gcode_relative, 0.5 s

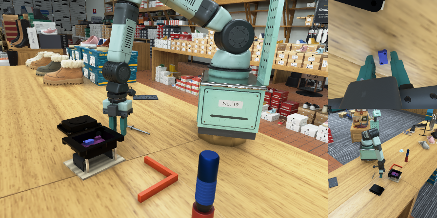R 381 139 30, -1 -1 -100, 100 -9 0, 30. Camera 81 870 389, 17 -93 -32, -98 -19 4

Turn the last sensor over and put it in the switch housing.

G91 G1 X0.0 Y0.1 Z-11.2 A0.0 B0.0 C0.0 S29.8
